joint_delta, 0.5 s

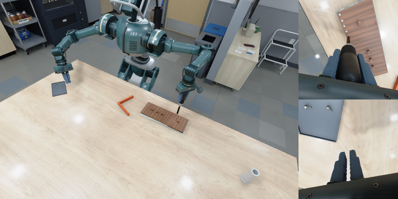R joints 47 58 -48 102 -99 74 131, 491 -253 836, 22 37 -90, -97 16 -18, 8. L joints 77 106 -72 110 -85 94 -118, 285 529 938, 0 0 -100, 85 -53 0, 32. Torso joints 327. Base. Camera 1007 639 1612, -64 -29 -71, -49 87 9

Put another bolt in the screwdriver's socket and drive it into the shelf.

R478536522405491489710501 L501500501500500502500468 B500500500
